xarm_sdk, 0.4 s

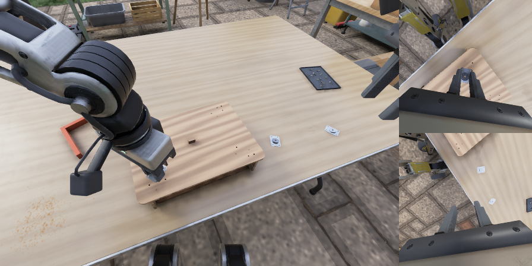R 331 -291 245, 0 0 -100, 100 -1 0, 40. L 272 90 117, -1 -7 -100, 52 85 -7, 18. Base. Head 0 52. Camera 115 0 439, 62 0 -79, 0 -100 0
right.set_servo_cartesian([330.7, -290.7, 244.8, -180.0, -0.3, 89.6])
right.set_gripper_position(308)
left.set_servo_cartesian([271.8, 90.1, 116.6, -176.2, 1.6, 148.5])
left.set_gripper_position(141)
base.move(0.0, 0.0, 0.0)
head.move(0.0, 52.0)

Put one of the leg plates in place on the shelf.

right.set_servo_cartesian([331.0, -289.9, 244.4, -179.8, -0.3, 89.8])
left.set_servo_cartesian([266.9, 93.4, 96.3, -179.9, 0.1, 144.6])
left.set_gripper_position(0)
base.move(0.1, 0.1, 0.0)
head.move(-0.1, 52.0)
